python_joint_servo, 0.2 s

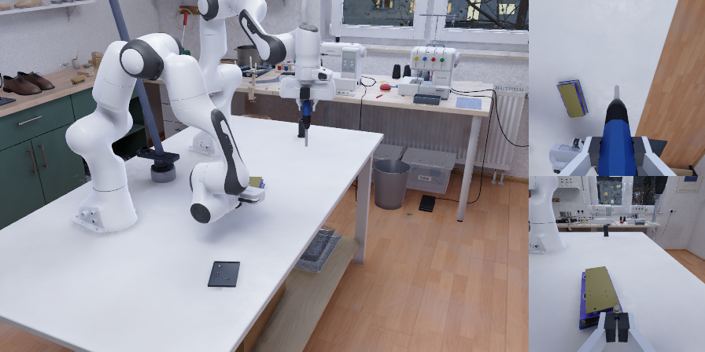R joints 6 28 0 142 95 82 10, 440 -126 861, 0 99 -12, 100 0 0, 2. L joints 25 -1 -3 122 0 59 -59, 560 160 1075, -1 0 -100, 99 16 -1, 28. Camera 1158 -1452 1587, -40 82 -42, 90 42 -2
right.servo_j([0.105, 0.482, -0.003, 2.487, 1.653, 1.431, 0.171])
right.gripper.move(0.002)
left.servo_j([0.431, -0.012, -0.052, 2.127, -0.005, 1.028, -1.029])
left.gripper.move(0.028)

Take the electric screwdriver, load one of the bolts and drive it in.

right.gripper.move(0.003)
left.servo_j([0.476, 0.026, 0.000, 2.077, -0.003, 1.041, -0.969])
left.gripper.move(0.000)
